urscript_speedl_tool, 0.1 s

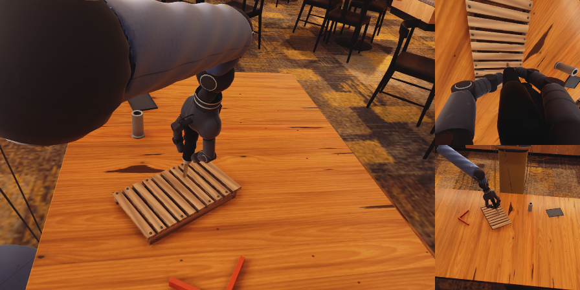R -13 542 714, -14 95 26, -64 -29 71, 15, tips 0 -18 175, 15 24 178, -15 16 176. Base. Camera 708, 6 58 81, 100 -10 0

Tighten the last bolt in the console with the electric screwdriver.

speedl(in_tool([-0.195, 0.084, 0.038, -0.04, 0.22, 0.06]), a=5)
rq_move(255)
set_thumb([0.000, 0.000, 0.000])
set_index([0.000, 0.000, 0.000])
set_middle([0.000, 0.000, 0.000])
set_base([0.000, 0.000, 0.00])
